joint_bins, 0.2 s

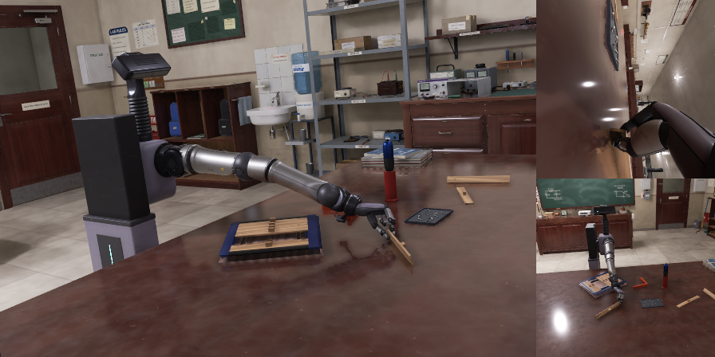R joints 1 93 101 25 -123 6 71, 124 -891 17, -24 -60 -76, 64 -69 34, 0, tips 13 31 105, 14 44 105, 6 38 54, -8 36 49. Torso joints 612. Base. Camera -1257 -1589 526, 76 61 -20, 60 -79 -11

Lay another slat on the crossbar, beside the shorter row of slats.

177 142 96 150 144 117 97 0 128 128 128 128 128 128 128 128 128 128 128 128 120 128 128 128
